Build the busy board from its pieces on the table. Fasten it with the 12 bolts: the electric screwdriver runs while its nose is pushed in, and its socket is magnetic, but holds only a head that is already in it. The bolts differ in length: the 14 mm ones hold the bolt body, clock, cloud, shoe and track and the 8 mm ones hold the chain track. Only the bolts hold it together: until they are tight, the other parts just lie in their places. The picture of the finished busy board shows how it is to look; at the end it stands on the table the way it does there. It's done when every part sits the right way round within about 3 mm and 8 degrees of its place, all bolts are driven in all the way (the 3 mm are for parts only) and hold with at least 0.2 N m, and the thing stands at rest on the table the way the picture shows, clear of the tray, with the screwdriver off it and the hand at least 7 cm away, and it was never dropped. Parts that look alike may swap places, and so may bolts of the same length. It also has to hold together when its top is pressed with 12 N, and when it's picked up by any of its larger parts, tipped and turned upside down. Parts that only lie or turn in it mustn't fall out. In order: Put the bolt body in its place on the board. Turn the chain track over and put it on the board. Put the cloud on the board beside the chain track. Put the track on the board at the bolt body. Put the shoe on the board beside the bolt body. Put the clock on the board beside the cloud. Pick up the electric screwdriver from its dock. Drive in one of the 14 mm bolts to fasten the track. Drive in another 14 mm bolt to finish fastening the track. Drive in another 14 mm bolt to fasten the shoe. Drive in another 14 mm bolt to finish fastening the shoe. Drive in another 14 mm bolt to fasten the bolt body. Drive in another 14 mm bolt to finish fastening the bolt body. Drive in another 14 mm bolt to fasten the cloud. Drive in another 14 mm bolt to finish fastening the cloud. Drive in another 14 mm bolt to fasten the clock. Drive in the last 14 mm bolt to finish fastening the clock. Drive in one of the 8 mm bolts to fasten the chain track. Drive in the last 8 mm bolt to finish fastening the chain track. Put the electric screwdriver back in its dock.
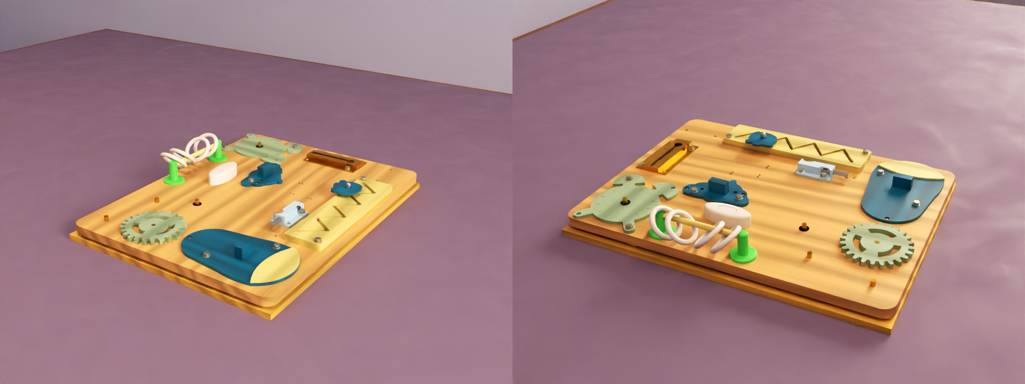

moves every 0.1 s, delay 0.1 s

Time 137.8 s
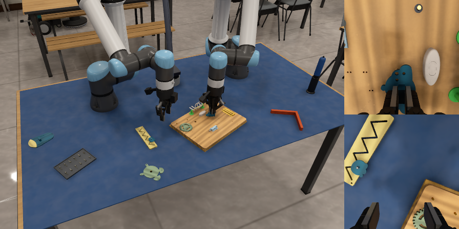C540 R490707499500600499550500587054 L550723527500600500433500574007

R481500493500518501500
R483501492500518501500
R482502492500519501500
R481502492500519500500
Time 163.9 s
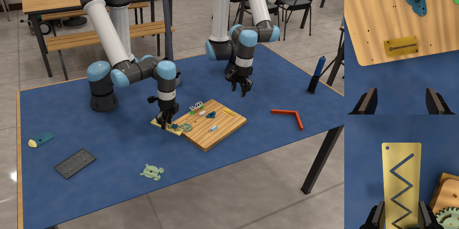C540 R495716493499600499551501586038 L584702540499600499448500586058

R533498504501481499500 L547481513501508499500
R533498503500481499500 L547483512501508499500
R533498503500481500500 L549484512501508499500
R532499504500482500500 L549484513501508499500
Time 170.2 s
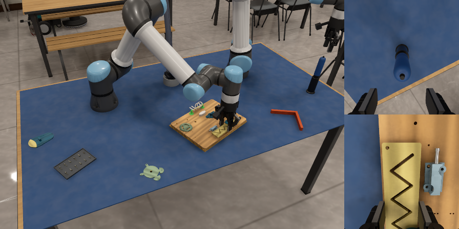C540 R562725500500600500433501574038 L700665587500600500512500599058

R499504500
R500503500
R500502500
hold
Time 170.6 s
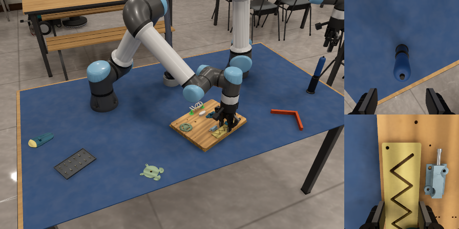C540 R562726500501600500433501574038 L700665587500600500512500599058

R500502500
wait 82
R500502500500500500516
R500501501
R500499501
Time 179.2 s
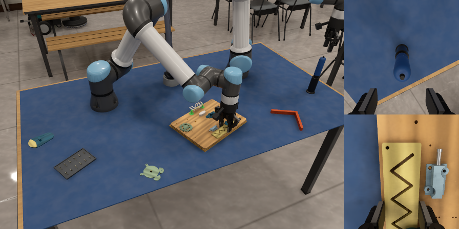C540 R562726500501600500433501574052 L700665587500600500512500599058

hold
R501496500
R501489499
R493482497500500500472
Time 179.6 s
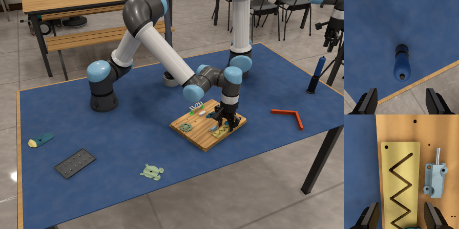C540 R562726500501600500433501574054 L700665587500600500512500599058

R478478493500502500500
R464479489500505500500
R455483486500507501500 L500500500
R450487485500509501500
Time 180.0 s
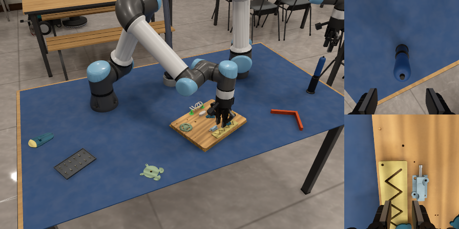C540 R554717498501600499435501576026 L700665587500600500512500599058

R450490487501511501500
R451493489501512501500
R449495488500512501500
R448496488500512501500
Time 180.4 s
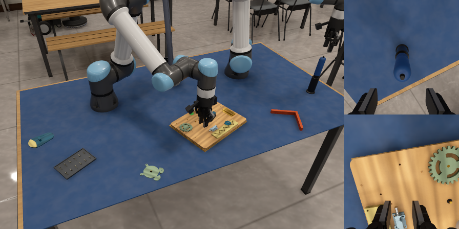C540 R529712492501600500450501587026 L700665587500600500512500599058

R446497488500512501500
R446497490500512501500
R446497492500512501500
R446497493500511501500
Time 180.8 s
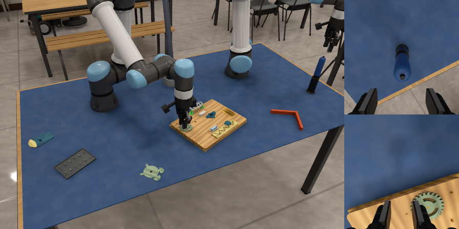C540 R508711488501600500465501594026 L700665587499600500512500599058

R446498493500511501500
R448498493500512501500
R448497492500512502500
R449496491500512502500
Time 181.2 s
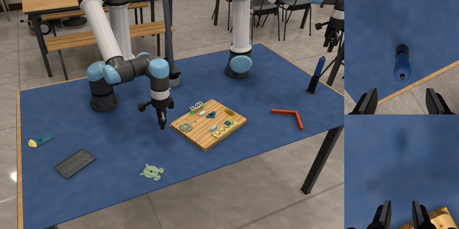C540 R482709485501600499484501599026 L700665587499600500512500599058

R449495490500512501500
R448496488500512501500
R448498485500512501500
R450499482500511502500
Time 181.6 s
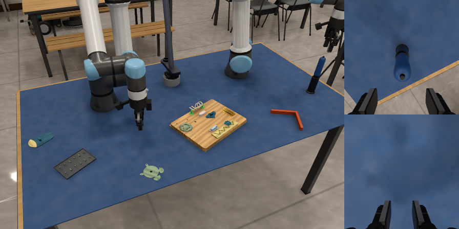C540 R462708481501600499500501600026 L700665587500600500512500599058

R452498480500511502500
R452498481500512501500
R450498483500512501500
R448499486500512501500
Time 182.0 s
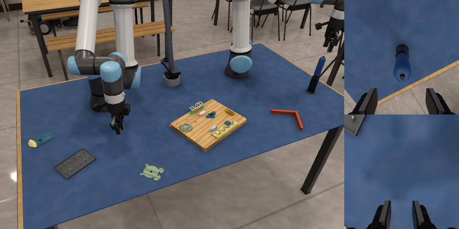C540 R440707474501600499517501599026 L700665587500600500512500599058

R446500490500512501500
R446500493500511501500
R445499495500512502500
R445499497500512502500
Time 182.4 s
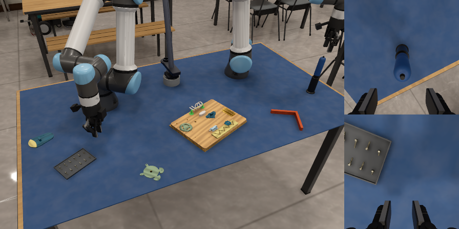C540 R417707470501600499534500594026 L700665587500600500512500599058

R444501500500512501500
R444502504501512501500
R445502509501512501500
R446502512500512501500
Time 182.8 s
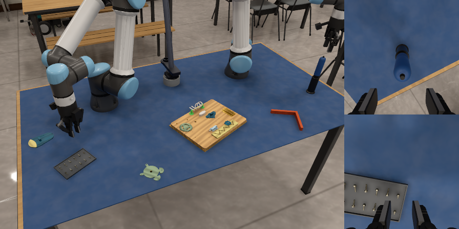C540 R390707471501600500553500585026 L700665587500600500512500599058

R447501514500511501500
R448501515500511501500
R448501516500512502500
R451502517501510502500
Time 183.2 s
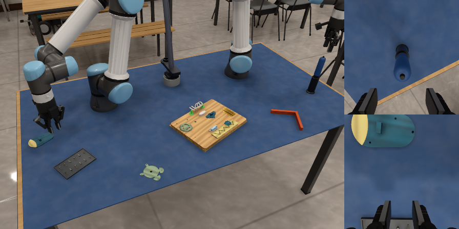C540 R370708477501600499565500576026 L700665587500600500512500599058

R454502517501507501500
R461504514500505501500
R473507508500503501500
R485507503
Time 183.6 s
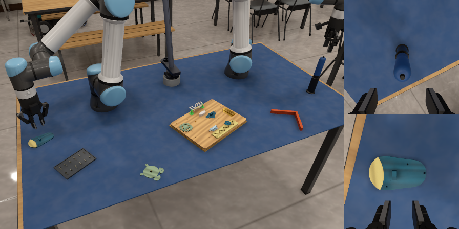C540 R351709485500600499573500568026 L700665587500600500512500599058

R493504501
hold
hold
hold
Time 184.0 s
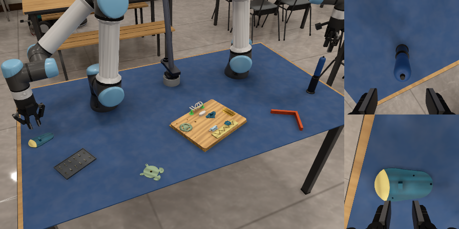C540 R347711486500600500574500567026 L700665587500600500512500599058

L500500500
hold
R499500500
hold
R500500500
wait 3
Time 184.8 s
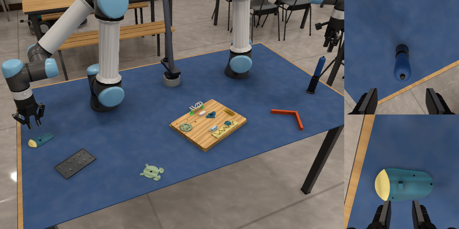C540 R347711486499600500574501567026 L700665587500600500512500599058

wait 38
R500502500
R499507499
R499514498
R501525496
R502531496500499500500
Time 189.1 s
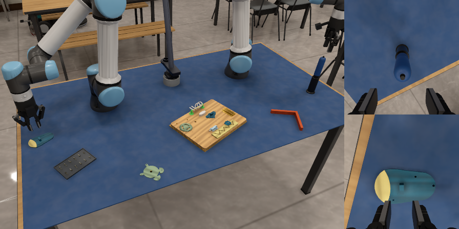C540 R346714486500600500574500567026 L700665587500600500512500599058

R502531498
R501524500
R500517501
R499511501
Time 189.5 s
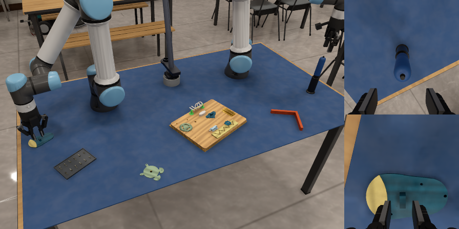C540 R347726485500600500573500568026 L700665587500600500512500599058

R499507500
R499504500
hold
hold
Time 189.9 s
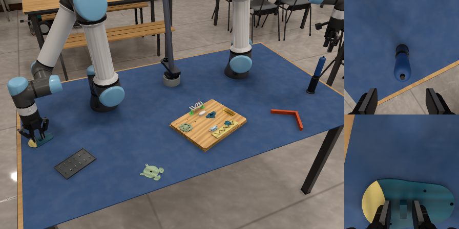C540 R346730485500600500573500568026 L700665587500600500512500599058

R500501500500500500474
hold
R500501501
hold
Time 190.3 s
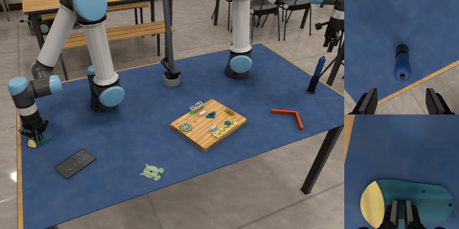C540 R346730485500600500573500568007 L700665587500600500512500599058

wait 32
R500499500
R501493499
R504485498
R515479494500498500500
